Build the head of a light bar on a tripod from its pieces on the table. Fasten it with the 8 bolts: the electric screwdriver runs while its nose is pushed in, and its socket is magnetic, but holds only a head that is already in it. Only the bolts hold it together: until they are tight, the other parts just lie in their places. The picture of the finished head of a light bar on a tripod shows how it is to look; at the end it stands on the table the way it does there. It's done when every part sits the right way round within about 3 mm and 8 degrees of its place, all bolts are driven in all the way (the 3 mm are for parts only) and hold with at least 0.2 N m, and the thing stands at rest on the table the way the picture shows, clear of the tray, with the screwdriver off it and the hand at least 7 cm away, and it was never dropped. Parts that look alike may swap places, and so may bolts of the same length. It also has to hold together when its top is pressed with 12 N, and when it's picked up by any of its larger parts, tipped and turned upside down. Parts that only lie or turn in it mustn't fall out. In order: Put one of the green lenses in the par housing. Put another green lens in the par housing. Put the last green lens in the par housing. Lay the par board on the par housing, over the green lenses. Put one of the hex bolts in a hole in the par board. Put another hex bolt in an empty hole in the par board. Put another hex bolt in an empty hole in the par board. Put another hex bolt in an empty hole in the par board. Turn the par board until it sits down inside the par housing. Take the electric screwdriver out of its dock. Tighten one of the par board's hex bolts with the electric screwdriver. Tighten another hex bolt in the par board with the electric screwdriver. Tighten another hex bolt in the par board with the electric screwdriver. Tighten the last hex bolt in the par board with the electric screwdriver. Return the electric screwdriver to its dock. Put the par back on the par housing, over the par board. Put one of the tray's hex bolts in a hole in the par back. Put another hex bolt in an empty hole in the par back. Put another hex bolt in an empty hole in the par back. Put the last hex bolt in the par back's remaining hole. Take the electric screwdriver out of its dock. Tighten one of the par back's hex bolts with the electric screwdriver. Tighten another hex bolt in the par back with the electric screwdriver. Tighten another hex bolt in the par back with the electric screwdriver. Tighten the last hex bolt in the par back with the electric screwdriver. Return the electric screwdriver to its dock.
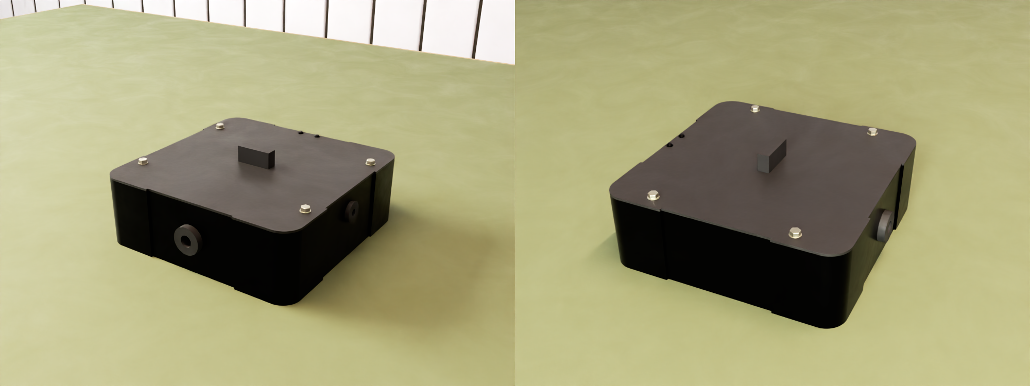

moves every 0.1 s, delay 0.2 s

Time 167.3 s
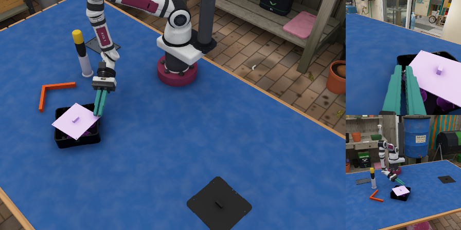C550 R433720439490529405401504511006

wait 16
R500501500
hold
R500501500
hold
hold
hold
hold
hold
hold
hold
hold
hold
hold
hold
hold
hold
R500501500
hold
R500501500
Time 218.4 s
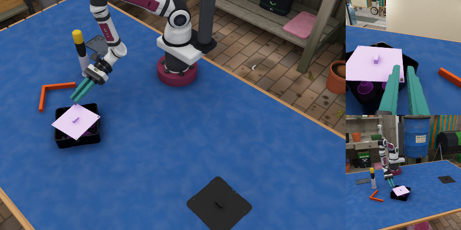C550 R409718455441532426422499562012

R494449512503498498504
R494448513504499498500
R493449514504498497500
R491451518505497496500
R489455525507497495500
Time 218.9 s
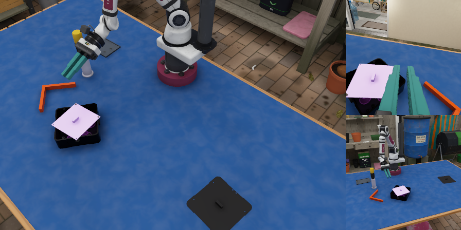C550 R406691461444539427420498560012

R488462534510497494500
R487471542512496492505
R486483550514495491500
R486492555515494490500
R487498555516494490500
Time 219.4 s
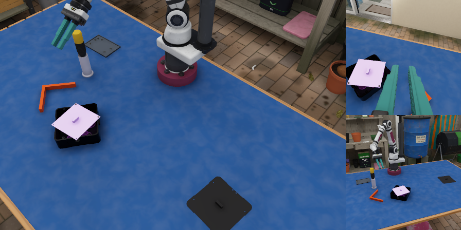C550 R400671477454556431416498555017

R489500555517495490503
R492502556517495490500
R495503557517494490500
R499503557518494490500
R502503557518494490500
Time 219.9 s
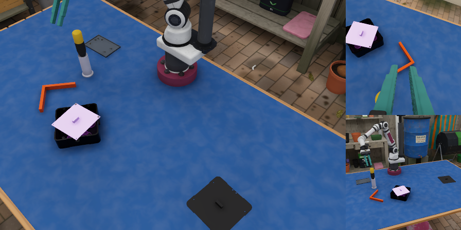C550 R395670506471580447411498545020

R505504557518495491500
R508508556518495491504
R509515555518494491500
R509525551516495492500
R509536541513496494500
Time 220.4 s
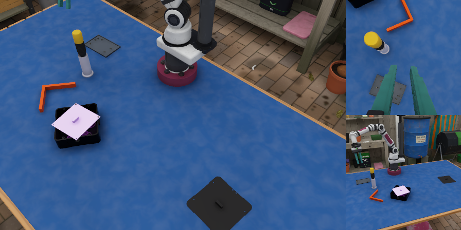C550 R396671535488596473407498536024

R508545530511496495500
R507552521508497496500
R506555515506498497503
R505558511504499498500
R505559510503499498500
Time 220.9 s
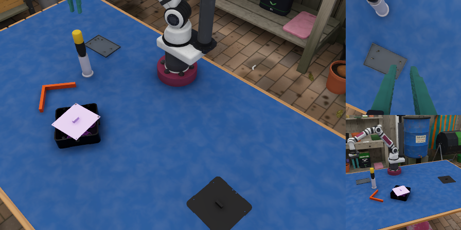C550 R400692553497600492405500530024

R505559509503499498495
R505558508503499499500
R504555506503499499500
R504549504503499499500
R504538501
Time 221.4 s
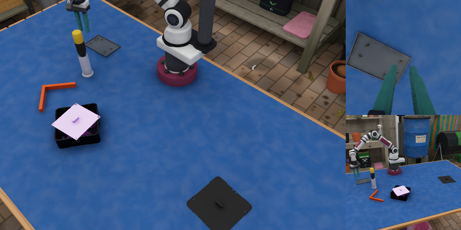C550 R401720559499600498404500529022

R504526499
R502513499
R501505499
hold
hold
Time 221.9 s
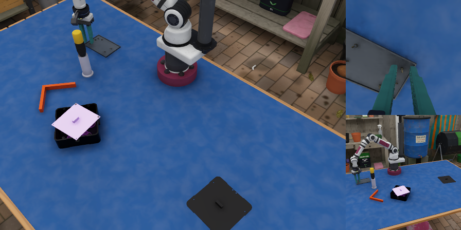C550 R402733560500600500404500528022

hold
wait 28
R500500500500497500494
R501501500500493500500
R501502499500491500488
R501502499500490499500
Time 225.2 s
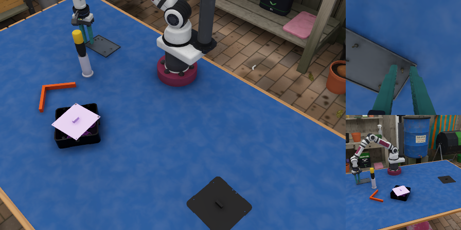C550 R403734560500600500403500526022

R500503499500492499500
R500504500500496500500
R501505501
R501505501
R500505500
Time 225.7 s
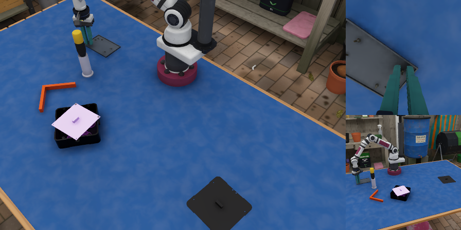C550 R403735560501600500401501514010

R500505500
R500504500
R500500500
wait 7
R500500500500500500490
hold
hold
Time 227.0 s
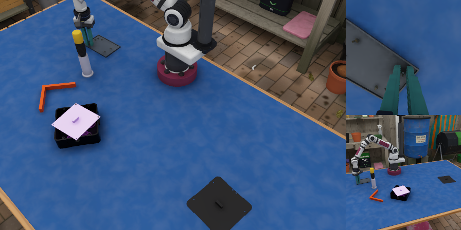C550 R403737560501600500401501514010

hold
hold
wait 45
R500498500500499500500
R499490499
R498481497500497500500
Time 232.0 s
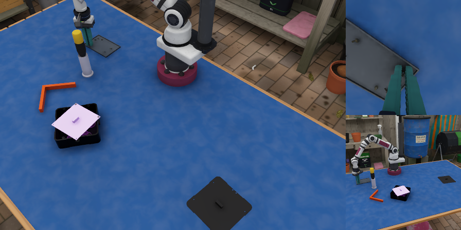C550 R403737560501600500401501514006

R494471492500492500500
R491462486500487500500
R489455481500482499500
R489455477500478499500
R489462472499475499500
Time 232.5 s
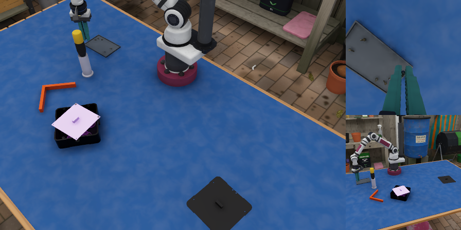C550 R401726557500600501400500503006

R490471468499472499500
R491482464499468499500
R492491462499466500500
R491498461498465500500
R492501460498465499500
